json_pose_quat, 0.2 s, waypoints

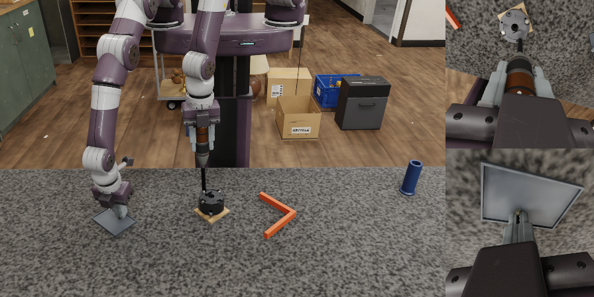R 443 -308 18, -22 7 -97, -28 -96 0, 3. L 403 -68 221, -1 0 -100, 14 -99 -1, 37. Base. Camera 1277 -32 748, -85 2 -53, 2 100 0
{"right": {"position": [0.443, -0.308, 0.018], "rotation": [0.017, -0.983, 0.141, 0.113], "gripper": 0.003}, "left": {"position": [0.403, -0.068, 0.221], "rotation": [0.002, -0.997, -0.072, 0.004], "gripper": 0.037}, "base": [0.000, 0.000, 0.000]}

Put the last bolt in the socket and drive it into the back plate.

{"right": {"gripper": 0.000}, "left": {"gripper": 0.027}}
